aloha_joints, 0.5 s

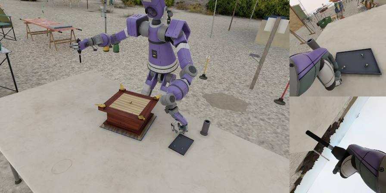R joints 9 60 9 121 -1 -41 -28, 520 -460 337, 63 -77 -10, 77 64 -8, 0, tips 12 51 118, 20 32 117, 7 41 72, -10 39 69. L joints 55 43 -37 57 21 -88 128, 479 519 23, 19 2 -98, 49 -87 8, 2, tips 18 -35 106, 18 -59 108, 6 -43 74, -10 -40 66. Torso joints 477. Base. Camera 1337 864 763, -71 -51 -49, -61 79 7
[0.954, 0.752, -0.640, 1.002, 0.372, -1.534, 2.233, 0.02, 0.018, -0.035, 0.106, 0.018, -0.059, 0.108, 0.006, -0.043, 0.074, -0.010, -0.040, 0.066, 0.155, 1.051, 0.164, 2.120, -0.014, -0.715, -0.486, 0.00, 0.012, 0.051, 0.118, 0.020, 0.032, 0.117, 0.007, 0.041, 0.072, -0.010, 0.039, 0.069, 0.477, 0.000, 0.000, 0.000]

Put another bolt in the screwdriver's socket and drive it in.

[1.000, 0.704, -0.660, 0.804, 0.344, -1.374, 2.145, 0.00, 0.018, -0.035, 0.107, 0.018, -0.059, 0.107, 0.006, -0.043, 0.074, -0.010, -0.040, 0.066, 0.155, 1.055, 0.166, 2.122, -0.006, -0.719, -0.485, 0.00, 0.029, 0.070, 0.106, 0.022, 0.024, 0.112, 0.007, 0.041, 0.069, -0.010, 0.039, 0.065, 0.477, 0.000, 0.000, 0.000]
